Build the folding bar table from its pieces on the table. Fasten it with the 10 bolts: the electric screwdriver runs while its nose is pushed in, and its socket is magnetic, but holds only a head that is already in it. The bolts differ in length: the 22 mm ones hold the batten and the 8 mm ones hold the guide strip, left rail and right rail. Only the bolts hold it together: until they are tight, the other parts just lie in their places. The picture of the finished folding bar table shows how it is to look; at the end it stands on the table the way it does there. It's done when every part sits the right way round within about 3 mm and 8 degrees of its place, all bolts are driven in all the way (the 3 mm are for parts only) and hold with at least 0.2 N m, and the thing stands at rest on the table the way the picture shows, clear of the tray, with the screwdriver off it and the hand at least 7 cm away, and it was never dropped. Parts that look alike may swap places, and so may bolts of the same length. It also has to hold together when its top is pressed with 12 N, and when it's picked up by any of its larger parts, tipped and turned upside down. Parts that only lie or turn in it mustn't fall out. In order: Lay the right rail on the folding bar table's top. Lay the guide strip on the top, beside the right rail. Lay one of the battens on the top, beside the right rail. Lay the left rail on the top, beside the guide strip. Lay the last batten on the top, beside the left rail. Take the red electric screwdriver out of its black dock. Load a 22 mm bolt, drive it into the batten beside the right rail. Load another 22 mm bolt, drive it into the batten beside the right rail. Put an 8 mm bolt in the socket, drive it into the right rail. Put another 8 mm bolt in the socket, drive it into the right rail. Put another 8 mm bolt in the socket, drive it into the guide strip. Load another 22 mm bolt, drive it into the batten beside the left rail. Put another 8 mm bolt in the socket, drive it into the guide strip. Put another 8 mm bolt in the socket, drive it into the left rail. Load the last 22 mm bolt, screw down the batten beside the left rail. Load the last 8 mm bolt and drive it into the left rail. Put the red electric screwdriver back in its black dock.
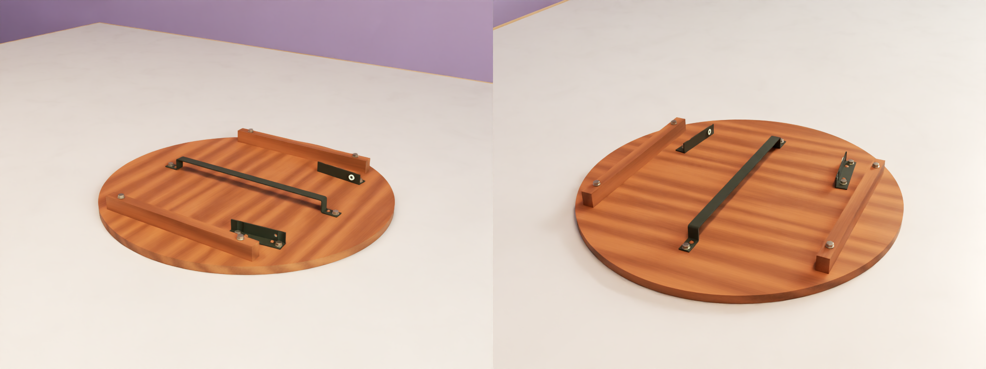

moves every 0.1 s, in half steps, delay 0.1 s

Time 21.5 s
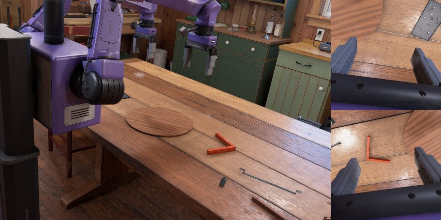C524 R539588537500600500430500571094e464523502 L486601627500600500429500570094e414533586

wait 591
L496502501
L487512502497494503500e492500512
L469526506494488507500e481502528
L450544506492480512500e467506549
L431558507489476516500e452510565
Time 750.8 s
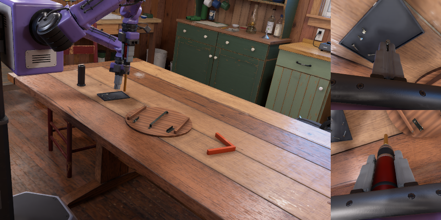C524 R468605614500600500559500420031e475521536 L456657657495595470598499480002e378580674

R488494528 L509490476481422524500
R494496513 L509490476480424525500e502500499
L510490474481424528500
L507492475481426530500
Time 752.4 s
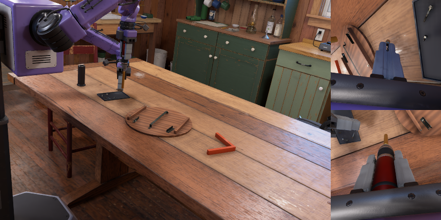C524 R467604618500600500557500418031e474521539 L462652640506568427485573566002e382581671

L509496478473446557500
L509498476473448559500
L511498476472452561500
L509500478471454562500
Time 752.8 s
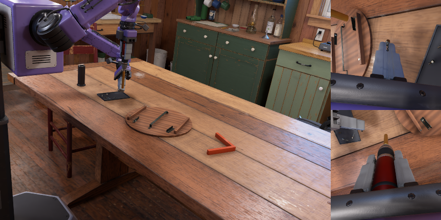C524 R467604618500600500557500418031e474521539 L463651636508558419442569543002e384583668

L509500478469456564500e512526479
L507500477471456564500
L507498477470460566500
L508498479470462566500
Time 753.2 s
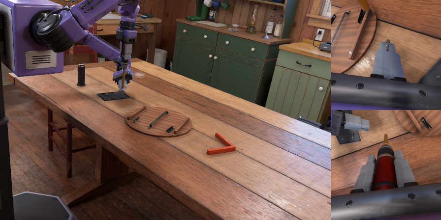C524 R467604618500600500557500418031e474521539 L465651632510546412412545514002e386587665

L509498478470464566500
L509496476471468564500
L508490467476474553500
L508482459482482539500
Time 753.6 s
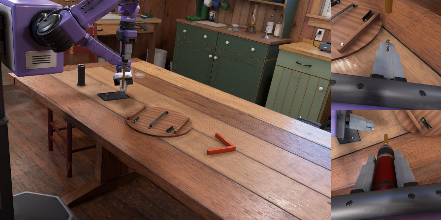C524 R467604618500600500557500418031e474521539 L466651628512535407401509490002e388590662

L507478454489488522500
L506478458
L502486471
hold
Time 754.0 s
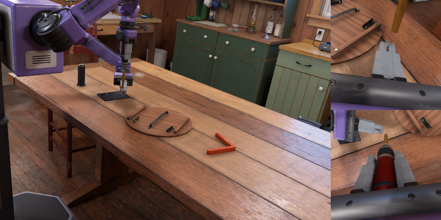C524 R467604618500600500557500418031e474521539 L467647621514532406401499485002e388587664

hold
hold
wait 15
R500498500500492500500
R501496498500480500500
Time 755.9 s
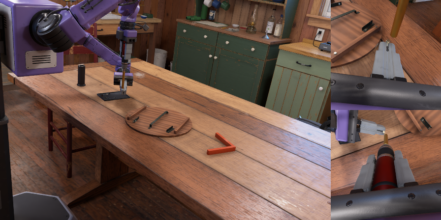C524 R467604618500600500558500419031e474521539 L467647621514532406401499485002e388587664

R501496498500478500500
hold
R498498499
hold
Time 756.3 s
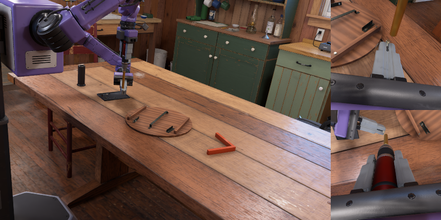C524 R467604618500600500566500425031e475522539 L467647621514532406401499485002e388587664

hold
hold
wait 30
L497498495
L495496490e493502504
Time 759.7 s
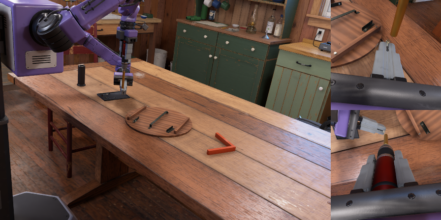C524 R467604618500600500566500425031e475522539 L467647620514532406401499485002e387587664

L491496487
L491496487
L495496490
L497494495
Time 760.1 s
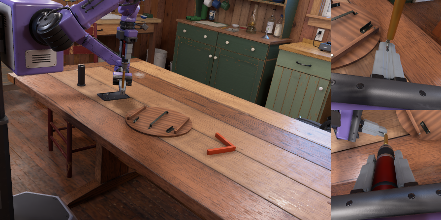C524 R467604618500600500566500425031e475522539 L466647618514532406401499485002e386587665

L498494499
hold
L498496499
hold
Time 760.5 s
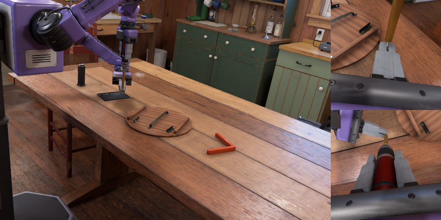C524 R467604618500600500566500425031e475522539 L466646618514532406401499485002e385586666

L500496500
L502496501
R500498500500498500500
R501498498498496499500
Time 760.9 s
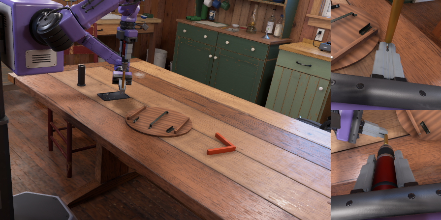C524 R467604618500600500566500425031e475522539 L466645618514532406401499485002e386586666

R499498498498494499500
hold
L499498502
hold
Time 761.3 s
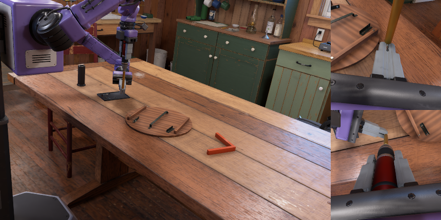C524 R467604618501600500568500426031e475522539 L466645618514532406401499485002e386586666

hold
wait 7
R501498498498498501500
hold
hold
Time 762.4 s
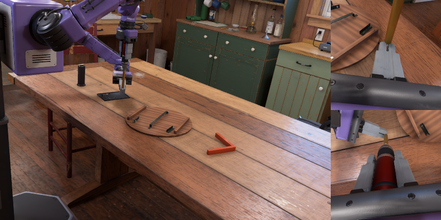C524 R467604618500600501568500427031e475522539 L466645618514532406401499485002e386586666

hold
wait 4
L498502499500500500515
L498500499500500500508
hold
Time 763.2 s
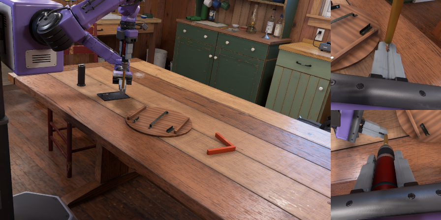C524 R467604618500600500568500427031e475522539 L466645619514532406401499485012e385586666

L500500500
L500500500
hold
hold
hold
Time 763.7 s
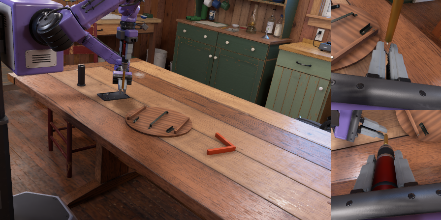C524 R467604618500600499568500427031e475522539 L466645619514532406401499485010e386586666

hold
hold
hold
hold
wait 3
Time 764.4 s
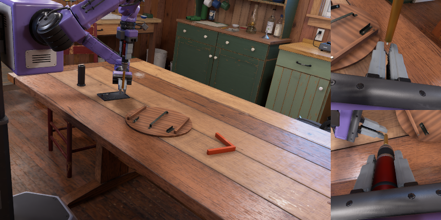C524 R467604618500600500568500427031e475522539 L466645619514532406401499485010e386586666

hold
hold
hold
hold
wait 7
